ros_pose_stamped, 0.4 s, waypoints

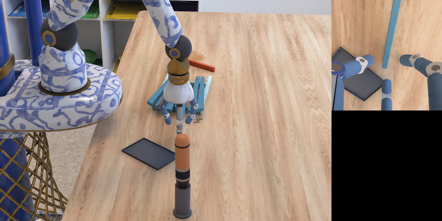R 417 -70 69, 1 8 -100, 92 -40 -2, 50, tips 0 -33 147, 28 16 147, -28 16 147. Base. Camera 485 -1508 903, -6 87 -48, 100 7 0
pose: {position: {x: 0.4171, y: -0.0697, z: 0.0687}, orientation: {x: -0.835, y: -0.549, z: -0.024, w: 0.030}}
gripper: {position: 0.0495}
thumb: {thumb_x: 0.0000, thumb_y: -0.0328, thumb_z: 0.1467}
index: {index_x: 0.0285, index_y: 0.0164, index_z: 0.1466}
middle: {middle_x: -0.0284, middle_y: 0.0162, middle_z: 0.1468}
base: {forward: 0.0000, left: 0.0000, turn_left: 0.000}

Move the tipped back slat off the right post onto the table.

pose: {position: {x: 0.4212, y: -0.0277, z: 0.0819}, orientation: {x: -0.653, y: -0.757, z: -0.018, w: 0.015}}
gripper: {position: 0.0499}
index: {index_x: 0.0286, index_y: 0.0163, index_z: 0.1466}
middle: {middle_x: -0.0286, middle_y: 0.0162, middle_z: 0.1467}
base: {forward: 0.0001, left: -0.0001, turn_left: 0.000}
